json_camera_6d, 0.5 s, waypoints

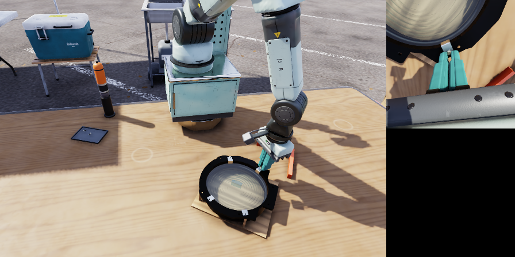R 221 111 715, -5 73 68, -42 -63 65, 6. Camera 591, 2 -79 -62
{"arm": {"position": [0.221, 0.111, 0.715], "rotation": [-0.907, 0.250, -0.338, -0.417, -0.634, 0.651], "gripper": 0.006}}

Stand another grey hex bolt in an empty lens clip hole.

{"arm": {"position": [0.218, 0.119, 0.707], "rotation": [-0.794, -0.386, 0.470, 0.607, -0.552, 0.572], "gripper": 0.000}}
